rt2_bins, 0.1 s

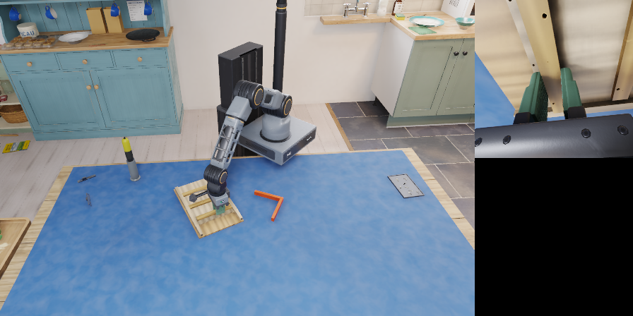R 152 -503 36, 0 1 -100, -93 36 0, 20. Base. Camera 910 -1187 1085, -54 58 -61, 74 67 -3

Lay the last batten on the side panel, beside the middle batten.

0 128 127 126 128 128 128 255 128 128 128
